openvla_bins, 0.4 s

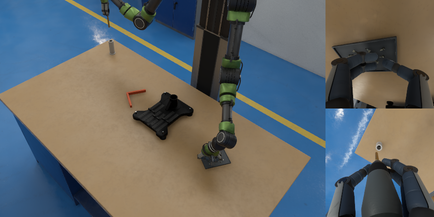R -391 -669 2043, -1 70 71, -6 71 -70, 19, tips 0 -24 144, 12 13 146, -12 11 146. L 253 277 1578, 10 56 82, -100 5 8, 9, tips 0 14 129, 12 -12 131, -12 -13 131. Base. Camera 1330, 2 -70 -71

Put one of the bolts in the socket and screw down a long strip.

128 128 128 128 128 128 8 128 128 128 128 128 128 128 128 128 128 136 126 128 128 130 19 128 128 128 128 128 128 128 128 128 128 128 128
